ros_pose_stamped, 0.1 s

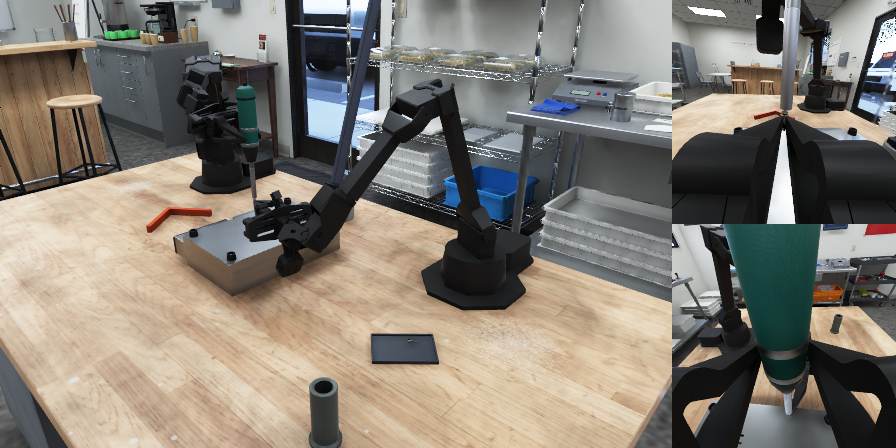R 341 98 313, -8 95 -32, 100 8 0, 37. L 344 108 168, -13 -99 1, -99 13 -1, 2. Camera 943 953 587, -64 -65 -41, -71 71 -2
right_pose: {position: {x: 0.3410, y: 0.0982, z: 0.3126}, orientation: {x: -0.548, y: -0.598, z: -0.397, w: 0.429}}
right_gripper: {position: 0.0370}
left_pose: {position: {x: 0.3439, y: 0.1084, z: 0.1678}, orientation: {x: 0.461, y: -0.531, z: 0.469, w: 0.534}}
left_gripper: {position: 0.0017}

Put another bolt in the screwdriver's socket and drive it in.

right_gripper: {position: 0.0270}
left_pose: {position: {x: 0.3435, y: 0.1088, z: 0.1701}, orientation: {x: 0.461, y: -0.531, z: 0.469, w: 0.535}}
left_gripper: {position: 0.0000}
